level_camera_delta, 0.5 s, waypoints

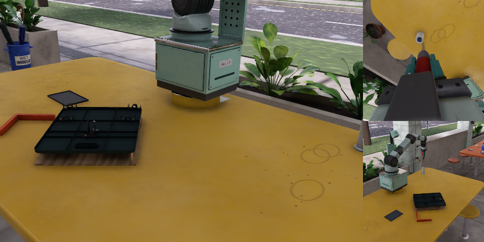R 526 189 950, 0 100 0, -94 0 -35, 35. Camera 479, 1 39 92, 100 -2 0

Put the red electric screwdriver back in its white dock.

R519526496500500499490
